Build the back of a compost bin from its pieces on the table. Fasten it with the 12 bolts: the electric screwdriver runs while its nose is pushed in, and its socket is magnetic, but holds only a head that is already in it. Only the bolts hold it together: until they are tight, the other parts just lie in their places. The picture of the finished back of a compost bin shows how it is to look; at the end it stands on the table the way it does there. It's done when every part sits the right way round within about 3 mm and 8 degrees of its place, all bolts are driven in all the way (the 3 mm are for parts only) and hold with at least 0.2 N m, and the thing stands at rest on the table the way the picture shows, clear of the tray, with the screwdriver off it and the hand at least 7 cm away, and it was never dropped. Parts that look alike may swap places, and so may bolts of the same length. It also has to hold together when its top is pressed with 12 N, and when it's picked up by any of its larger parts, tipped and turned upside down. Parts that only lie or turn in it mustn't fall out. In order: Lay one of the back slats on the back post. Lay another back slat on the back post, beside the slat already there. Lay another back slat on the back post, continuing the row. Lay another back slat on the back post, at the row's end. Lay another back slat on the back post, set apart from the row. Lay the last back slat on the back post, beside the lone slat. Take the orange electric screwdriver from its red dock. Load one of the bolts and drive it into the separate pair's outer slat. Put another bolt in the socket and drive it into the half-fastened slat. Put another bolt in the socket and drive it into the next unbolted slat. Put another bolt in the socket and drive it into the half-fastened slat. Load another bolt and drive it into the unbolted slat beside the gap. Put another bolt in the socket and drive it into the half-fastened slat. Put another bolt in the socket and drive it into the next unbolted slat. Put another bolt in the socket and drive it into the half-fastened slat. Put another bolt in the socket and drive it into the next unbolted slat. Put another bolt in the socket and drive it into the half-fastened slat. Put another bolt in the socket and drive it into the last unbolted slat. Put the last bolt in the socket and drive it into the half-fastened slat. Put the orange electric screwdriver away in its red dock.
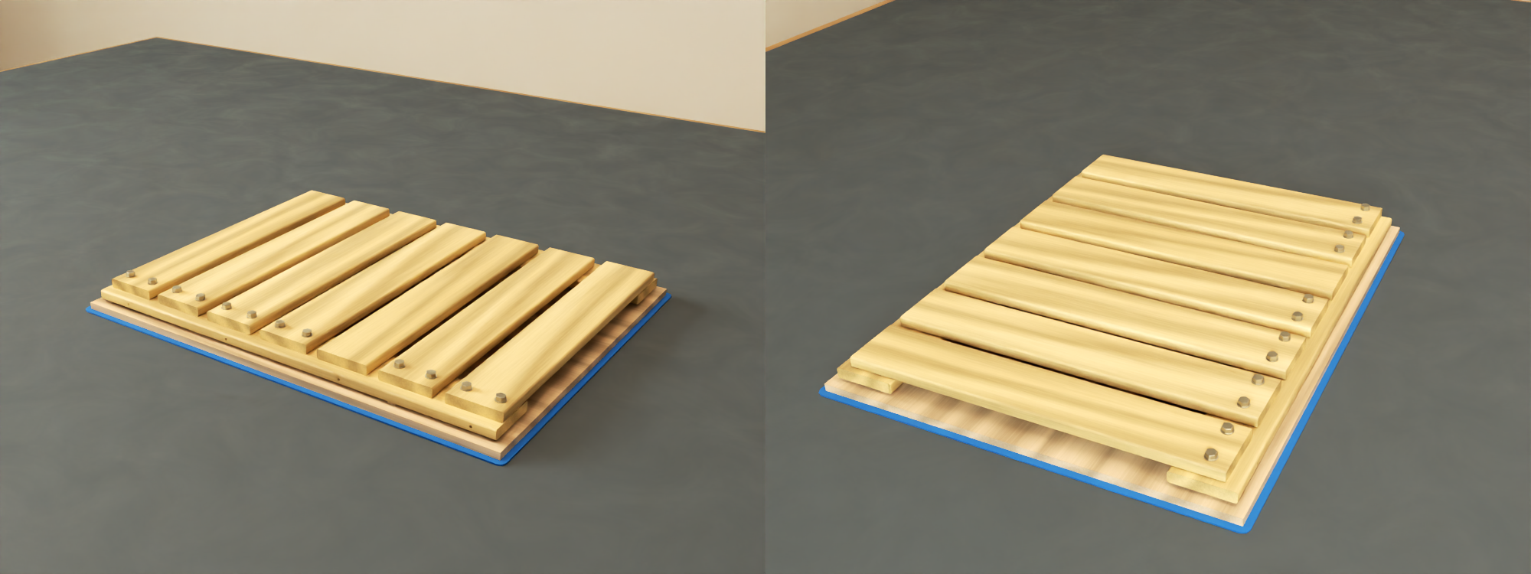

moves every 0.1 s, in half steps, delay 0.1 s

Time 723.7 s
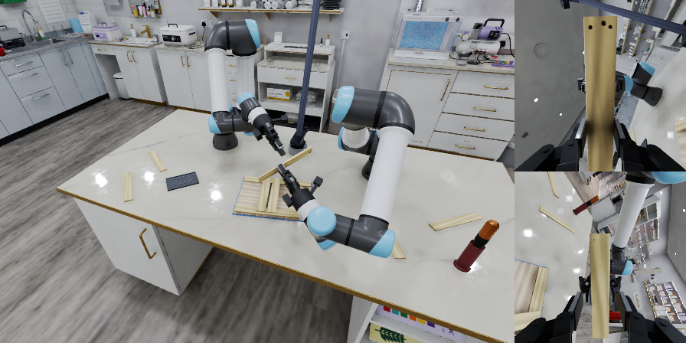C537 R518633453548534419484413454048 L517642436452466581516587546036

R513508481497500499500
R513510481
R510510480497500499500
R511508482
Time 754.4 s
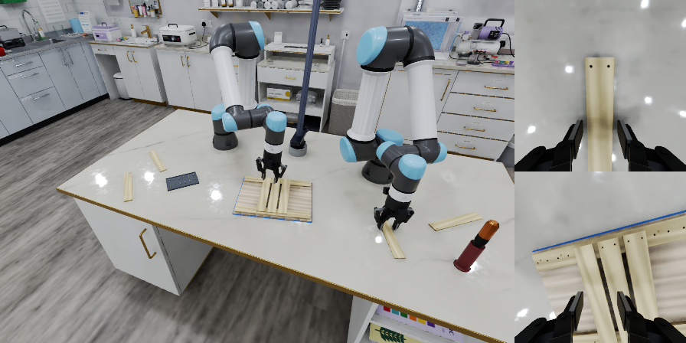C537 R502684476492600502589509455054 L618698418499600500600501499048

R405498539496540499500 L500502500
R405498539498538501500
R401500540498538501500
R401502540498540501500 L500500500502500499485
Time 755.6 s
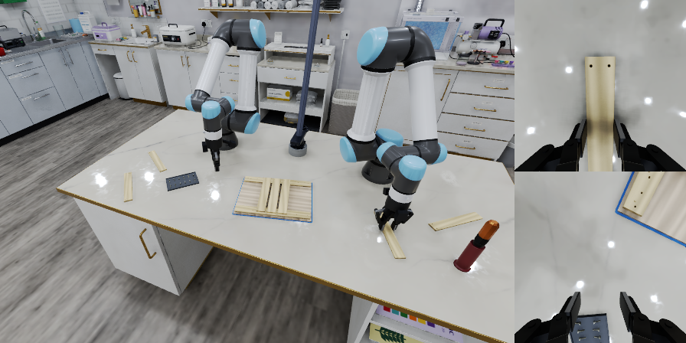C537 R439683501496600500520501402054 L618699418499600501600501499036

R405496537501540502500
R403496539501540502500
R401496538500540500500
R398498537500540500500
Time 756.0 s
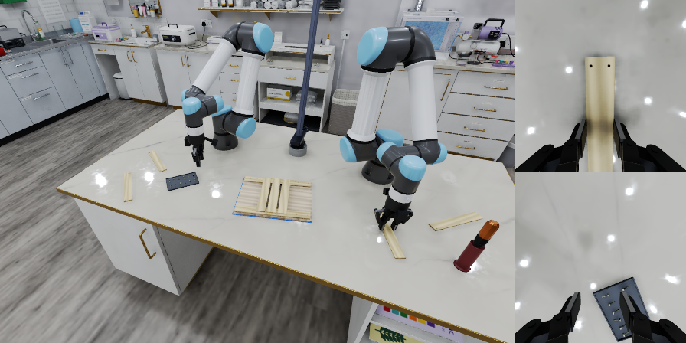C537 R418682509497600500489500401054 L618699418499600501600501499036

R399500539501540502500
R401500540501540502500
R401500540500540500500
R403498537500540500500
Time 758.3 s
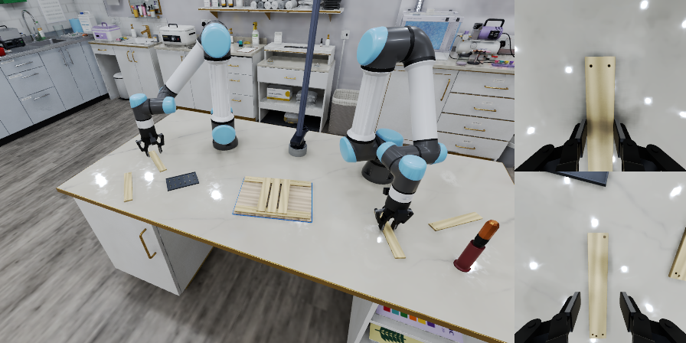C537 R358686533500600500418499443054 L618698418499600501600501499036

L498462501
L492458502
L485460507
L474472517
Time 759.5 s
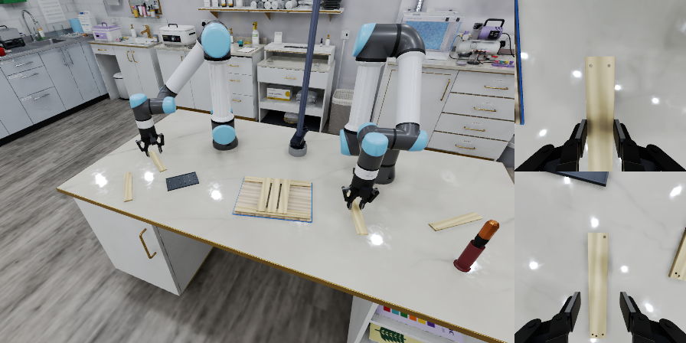C537 R358686533500600500418500443054 L585686437497600501600503494036

L410498552500504506500
L409498550500504506500
L411496549502504506500
L411496551502504508500
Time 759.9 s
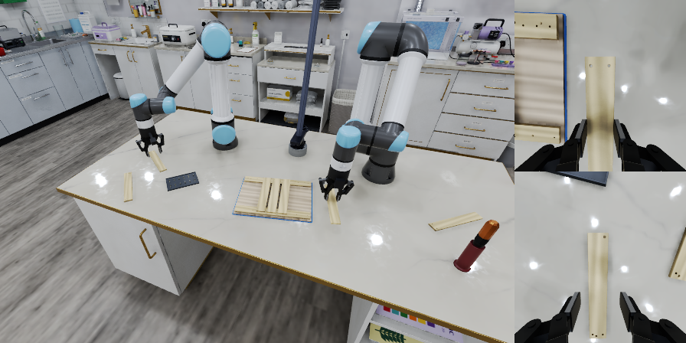C537 R358686533500600500418500443054 L565685448494600501599506491036

L410496552501504508500
L411498549500504506500
L418500545502504506500
L427506542502504506500
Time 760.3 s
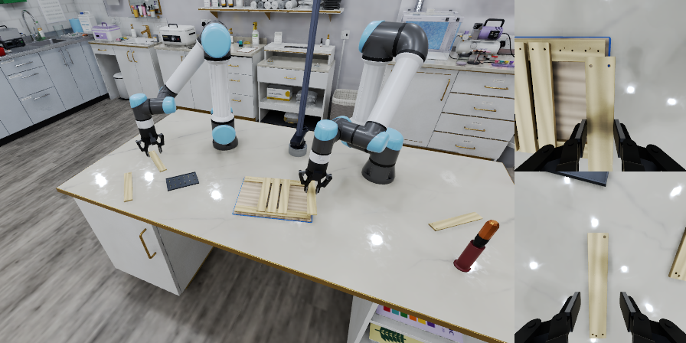C537 R358686533500600500418499443054 L546685459491600501599509488036

L438510535501504504500
L455520525501502504500
L473526515501502504500
L486524509
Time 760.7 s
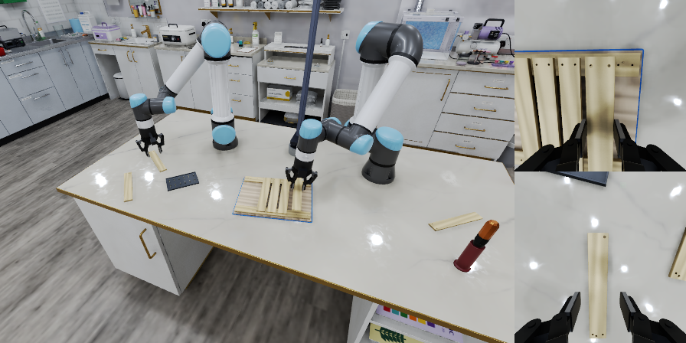C537 R358686533500600500418499443054 L536689465490599502598510486036

L494514502
L498506501
hold
L500500500
hold
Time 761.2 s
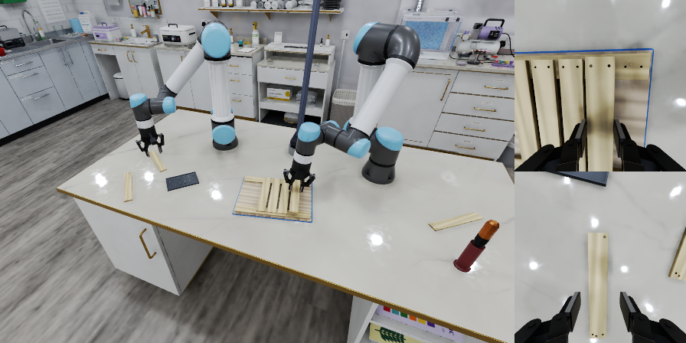C537 R358686533500600500418499443054 L535691465489599502598511486036

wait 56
L500502500
L500506500499500503500
L500510500
L500510500501500504500
L500510500501500504500
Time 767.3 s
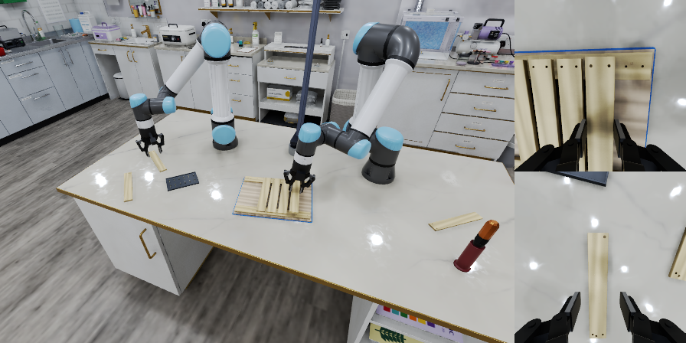C537 R358686533500600500418499443054 L535692465488599502598512485036

L500508500
L500508500
L500506500
hold
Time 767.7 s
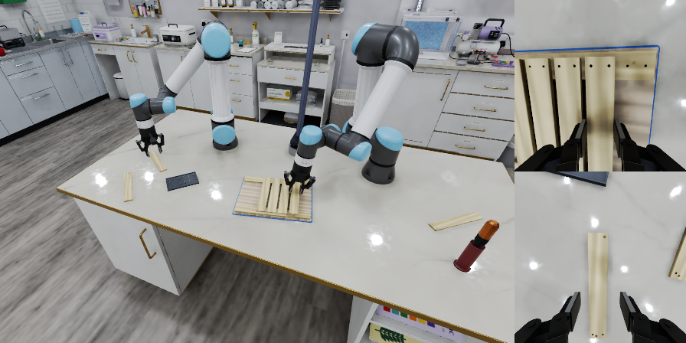C537 R358686533500600500418499443054 L535694465486599502598514486036

hold
L500500500
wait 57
L500502500500500500514
L500502500500500500506
hold
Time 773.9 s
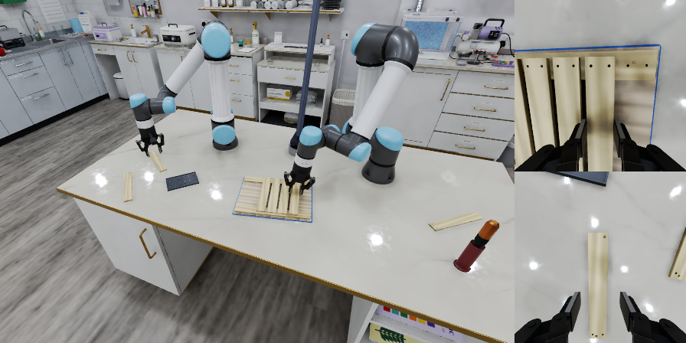C537 R358686533500600500418499443054 L535695465486599502598514486049

hold
hold
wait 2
L501496502
L501494502
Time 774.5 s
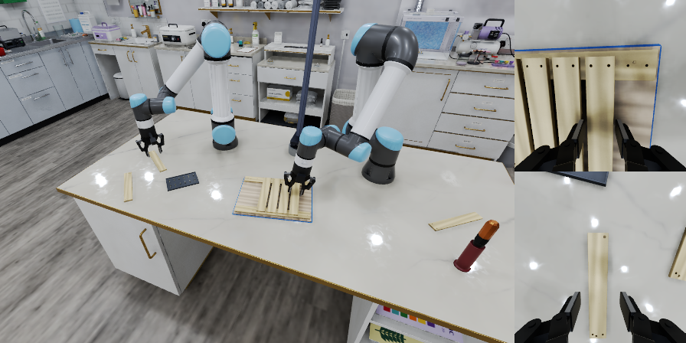C537 R358686533500600500418499443054 L535695465486599502598514486042

L500496500
hold
hold
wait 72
R500500500500500500494
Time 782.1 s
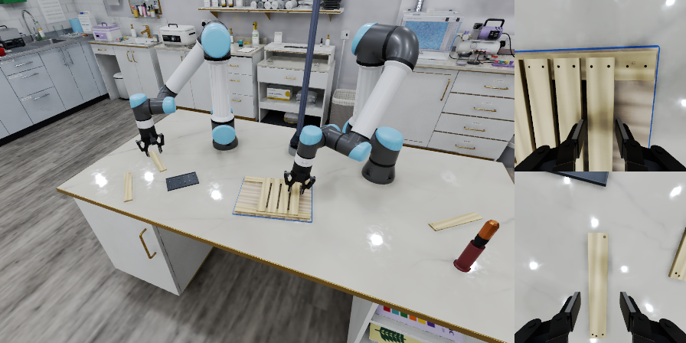C537 R358686533500600500418499443054 L535694465486599502598514486042

R502506499
R502514499
R502522499
R503526501
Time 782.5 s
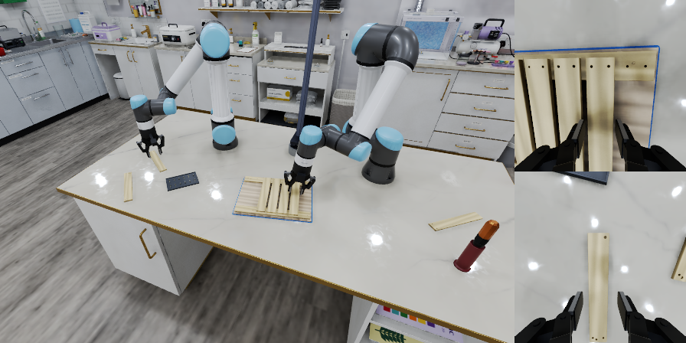C537 R358689533500600500418500443048 L535694465486599502598514486042

R504526501
R504526501
R504526501
R502522499
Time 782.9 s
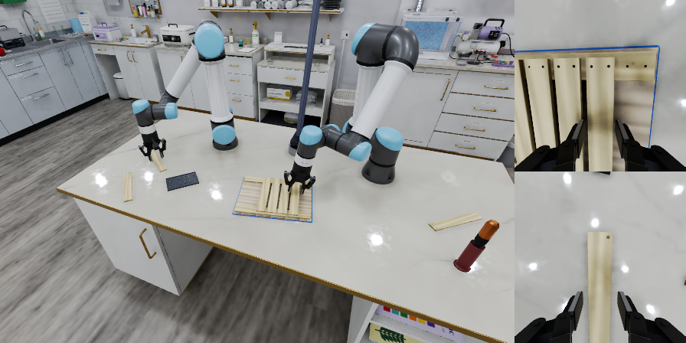C537 R359695533500600500418500443048 L535694465486599502598514486042

R502518499
R502514499
R502510499
hold
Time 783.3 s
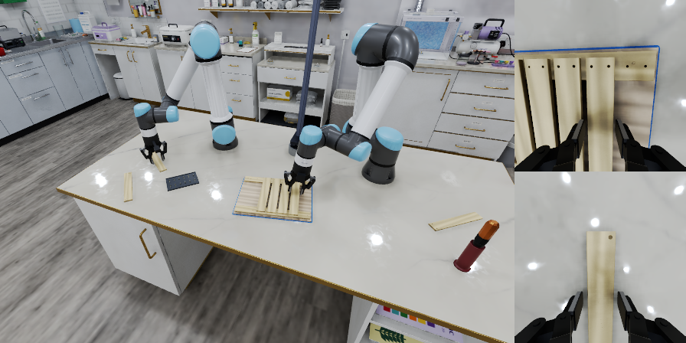C537 R359698533500600500418500443048 L535694465486599502598514486042

R498502501
hold
R500500500500502500500
R500500500500502500485
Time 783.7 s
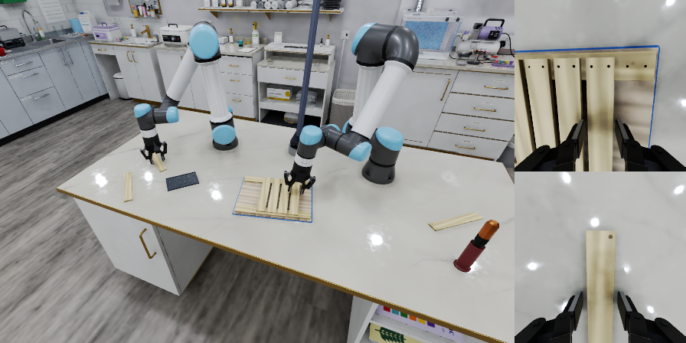C537 R359699533500600500418499443048 L535694465486599502598514486042

R500500500
hold
hold
hold
R500500500500500500496
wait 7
R500498500 L500498500
R500494500 L500494500
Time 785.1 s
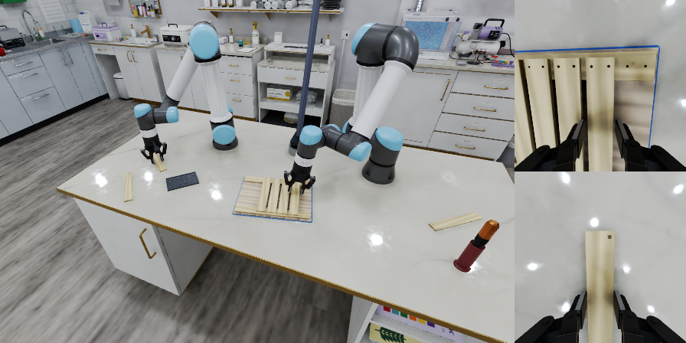C537 R359698533500600500418499443036 L535694465486599502598514486042

R500484500 L500484500
R500468500 L500470500
R504456499499498498500 L500460500499502503500
R511452494501496496500 L493454498497506505500
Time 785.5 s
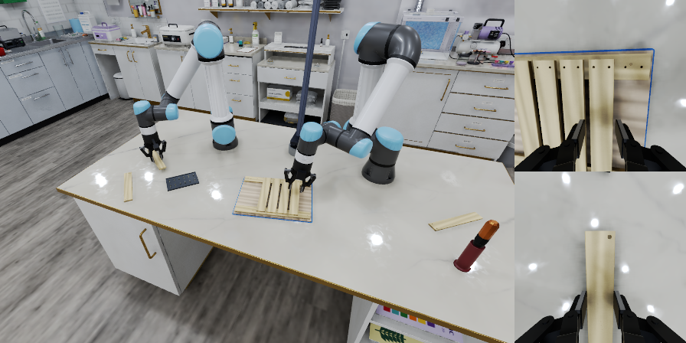C537 R359692533500600499418499443036 L536688466485599502598515485042

R523460486503492491500 L486454496495514510500
R536468476505488484500 L479456494489522518500
R554474466507482475500 L470454493483530526512
R570472457506478467500 L461448489475540533500
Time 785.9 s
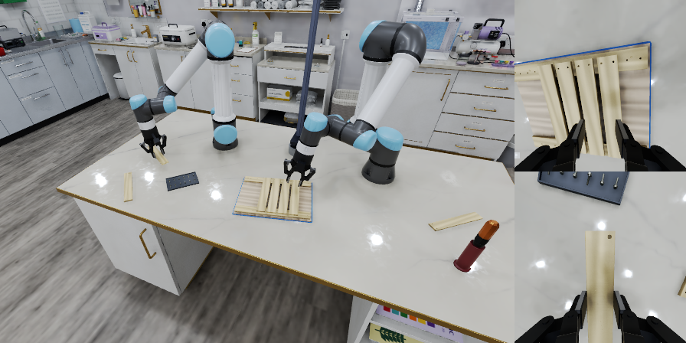C537 R367685528511599503424510436036 L531678464472596497591525468053

R580468449505476463500 L456440487468546538500
R585464444504474459500 L452434488460548540500
R589464442501474458500 L450430487454548540500
R589464444499474456500 L450428487450544539500
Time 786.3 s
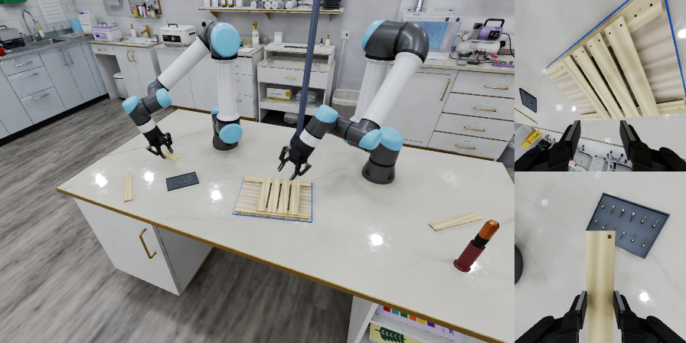C537 R386677517536593511443531424036 L520663462444581486564532430054

R587464445498476454500 L450432489449540537500
R587464443496478455500 L451434491444538537500
R589464442494478454500 L451436491442534535500
R587466443494480454500 L455442489447526532500
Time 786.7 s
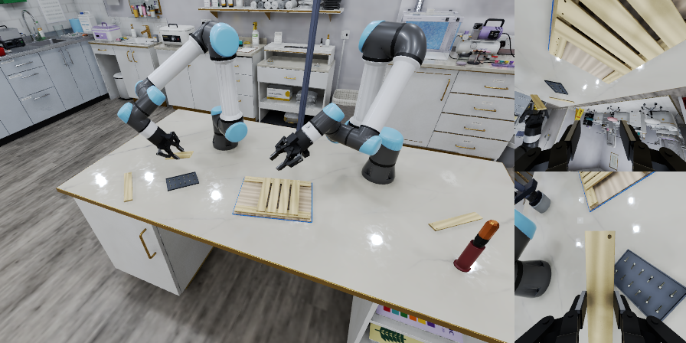C537 R405669505560578518470542415036 L510648459420556477535511407054

R589466442493480452500 L461450489454520527500
R589466442491482452500 L472462492465514522500
R589464442489486453500 L482474497475510514500
R587466445487488454500 L491488499486504509500
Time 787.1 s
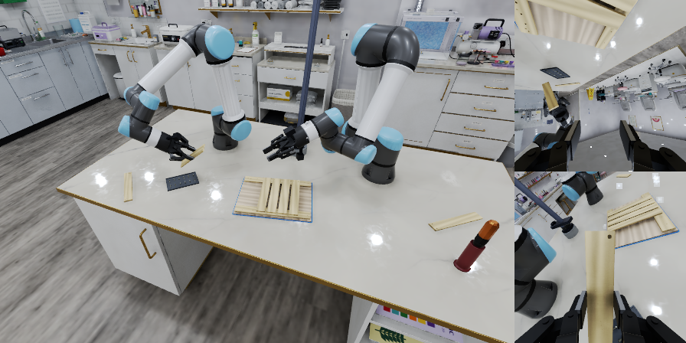C537 R424661492579556524497542410036 L504639458411537474524489403054

R589466442487488452500 L495496497
R587466443487490452500
R589464442486492450500
R586462441484494450500
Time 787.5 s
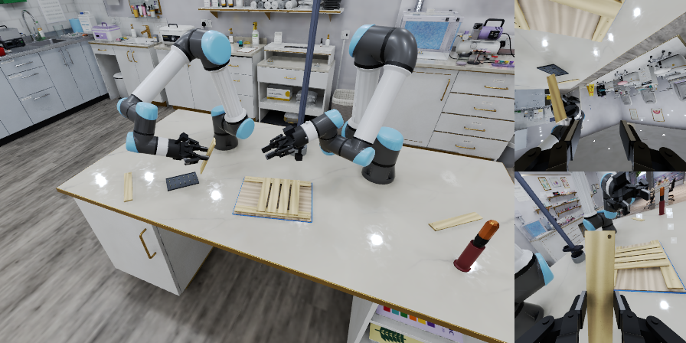C537 R444653480592529527518530406036 L503639458410535473524487404054

R584460440485496452500
R584460440485500452500
R584462440484502450500
R584464440486502450500
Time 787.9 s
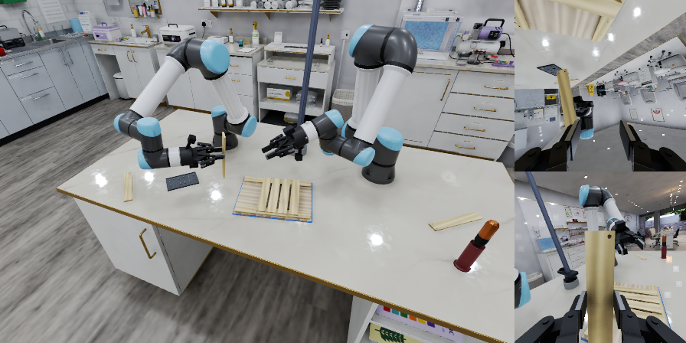C537 R462644467596501528528510405036 L503639458410535473524487404054

R582466442487504452500
R573470447488506456500
R561476453490506461500
R547484462493506471500
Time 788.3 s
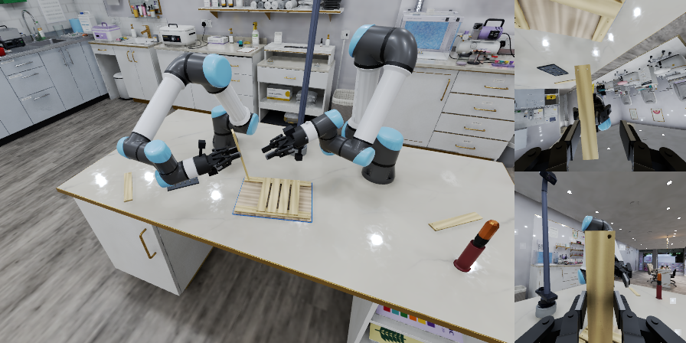C537 R478637456593475528527492404036 L503639458410535473524487404054

R532490475496506480500
R519496488498504488500
hold
R502502499
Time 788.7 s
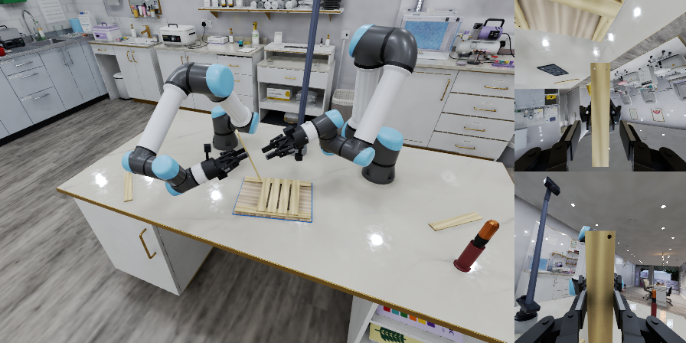C537 R483635453590467526523487404036 L503639458410534473524487404054

R500502500499500498500
hold
R500500500
hold
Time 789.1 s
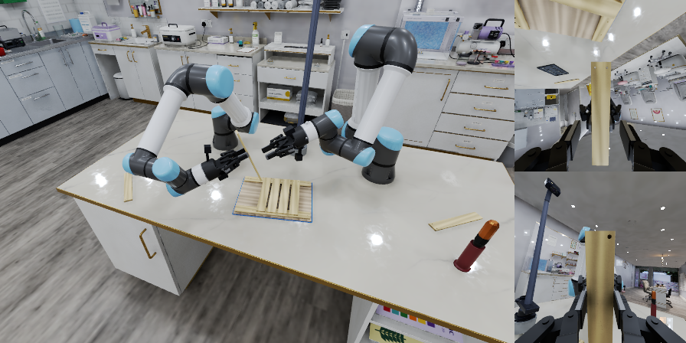C537 R483635453590466526523487404036 L503639458410534473524487404054

hold
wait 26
L496502499500502500494
L488506495
L481508493500500500500
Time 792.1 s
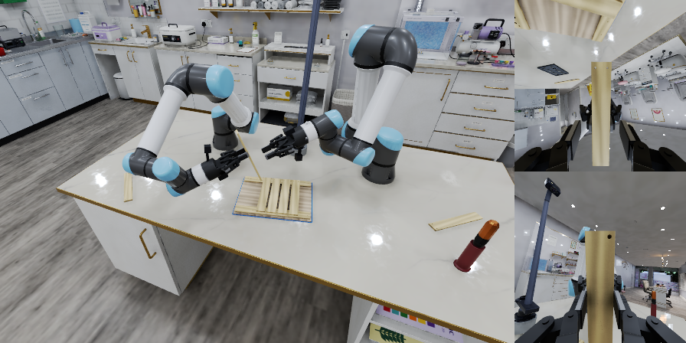C537 R483635453590466526523487404036 L502639457410534474523487403048

L479508492498498501500
L476508491
L474510491
L474510491
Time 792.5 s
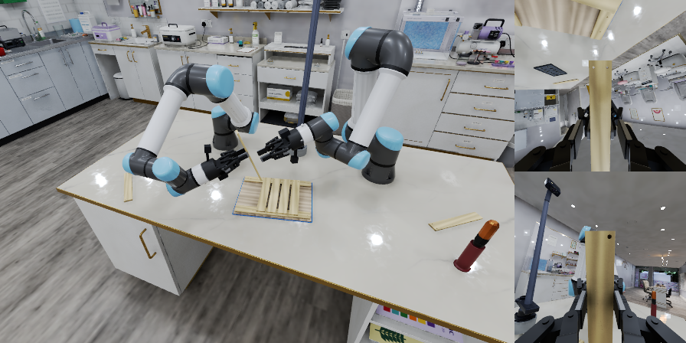C537 R483635453590466527523487404036 L497641456410534473524486404048

L479508492500498500500
L481506493
L484506497
L489504497
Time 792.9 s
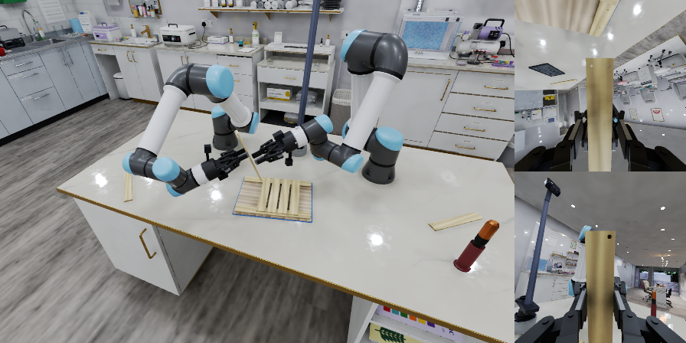C537 R483635453590466527523487404036 L493643454410534472524486404048

hold
L498502501
hold
L500500500
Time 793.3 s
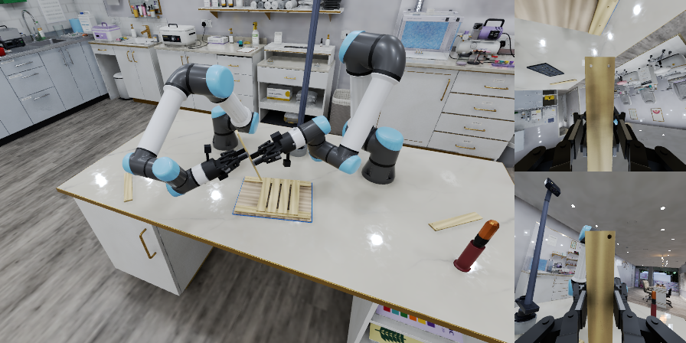C537 R483635453590466526523487404036 L492644454410534472524486404048

hold
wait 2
L500500500500500500485
hold
hold
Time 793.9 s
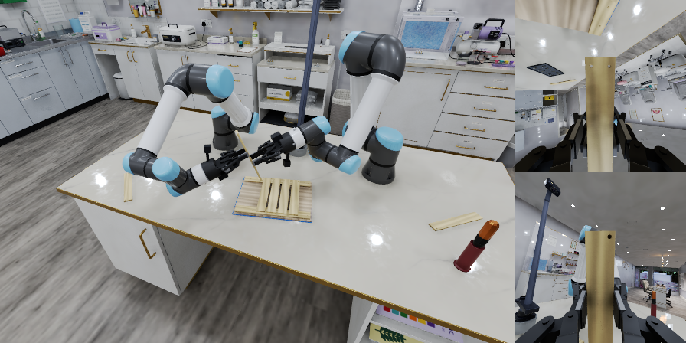C537 R483635453590466526523487404036 L492643454410534472524486404036

hold
hold
L500500500500500500496
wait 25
R500500500500500500518
hold
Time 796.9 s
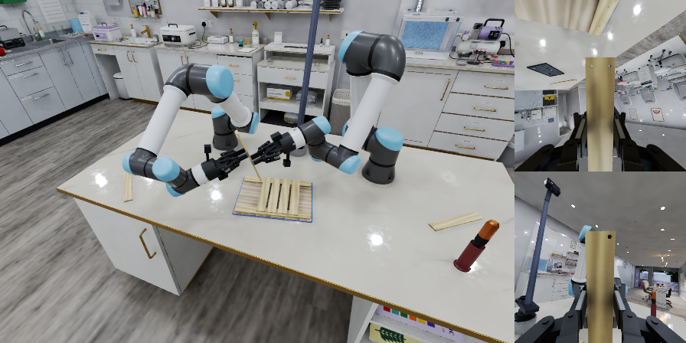C537 R483635453590466526523487404036 L492643454410534472524486404036

hold
hold
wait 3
R497502499
R491504499
